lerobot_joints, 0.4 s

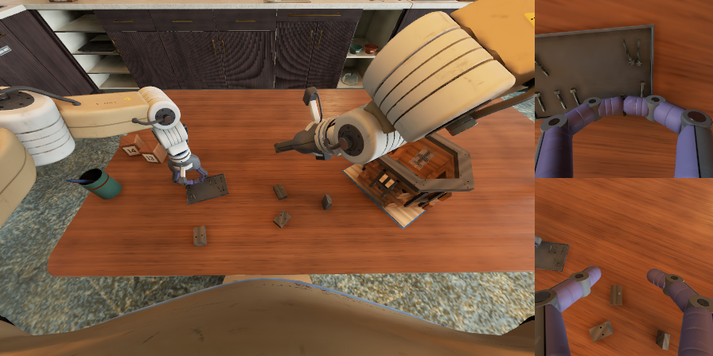R joints 121 13 -104 130 -70 -28 -84, 422 -64 261, 65 27 -71, 39 -92 0, 48, tips 0 -33 146, 0 32 146. L joints 87 22 -108 70 -73 2 64, 451 269 27, -2 7 -100, -28 96 7, 0, tips 0 7 129, 0 -6 130. Torso joints 476. Base. Head 0 55. Camera 96 1 574, 57 0 -82, 0 -100 0
{"right_j1.pos": 121.1, "right_j2.pos": 12.5, "right_j3.pos": -104.2, "right_j4.pos": 130.5, "right_j5.pos": -69.9, "right_j6.pos": -27.9, "right_j7.pos": -84.4, "right_grip.pos": 38, "right_thumb_x.pos": 0.0, "right_thumb_y.pos": -32.7, "right_thumb_z.pos": 145.9, "right_index_x.pos": 0.0, "right_index_y.pos": 32.3, "right_index_z.pos": 146.1, "left_j1.pos": 87.5, "left_j2.pos": 22.3, "left_j3.pos": -108.3, "left_j4.pos": 69.5, "left_j5.pos": -73.4, "left_j6.pos": 1.7, "left_j7.pos": 64.4, "left_grip.pos": 0, "left_thumb_x.pos": 0.0, "left_thumb_y.pos": 7.0, "left_thumb_z.pos": 129.2, "left_index_x.pos": 0.0, "left_index_y.pos": -6.3, "left_index_z.pos": 129.9, "t1.pos": 475.9, "forward.pos": 0.0, "left.pos": 0.0, "turn_left.pos": 0.0, "pan.pos": 0.0, "tilt.pos": 55.1}

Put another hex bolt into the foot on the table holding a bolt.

{"right_j1.pos": 121.3, "right_j2.pos": 12.5, "right_j3.pos": -104.1, "right_j4.pos": 130.5, "right_j5.pos": -70.0, "right_j6.pos": -27.6, "right_j7.pos": -84.3, "right_grip.pos": 39, "right_thumb_x.pos": 0.0, "right_thumb_y.pos": -32.8, "right_thumb_z.pos": 145.9, "right_index_x.pos": 0.0, "right_index_y.pos": 32.9, "right_index_z.pos": 146.1, "left_j1.pos": 89.3, "left_j2.pos": 23.3, "left_j3.pos": -106.8, "left_j4.pos": 72.9, "left_j5.pos": -74.6, "left_j6.pos": 1.8, "left_j7.pos": 68.5, "left_grip.pos": 0, "left_thumb_x.pos": 0.0, "left_thumb_y.pos": 3.3, "left_thumb_z.pos": 127.1, "left_index_x.pos": 0.0, "left_index_y.pos": 1.6, "left_index_z.pos": 124.9, "t1.pos": 475.0, "forward.pos": 0.0, "left.pos": 0.0, "turn_left.pos": 0.0, "pan.pos": 0.1, "tilt.pos": 55.1}
